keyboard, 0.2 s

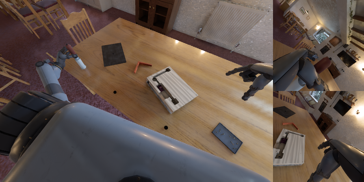R 424 329 205, -1 100 0, 2 0 100, 71, tips 17 -13 122, 29 105 123, 6 44 75, -13 40 67. L -478 475 588, 78 0 63, 63 0 -78, 96, tips 17 13 122, 29 -106 123, 6 -107 125, -18 -107 121. Base. Head 21 62. Camera 648, 0 88 47, 100 0 0

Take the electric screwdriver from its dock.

L> d19 r1 w16
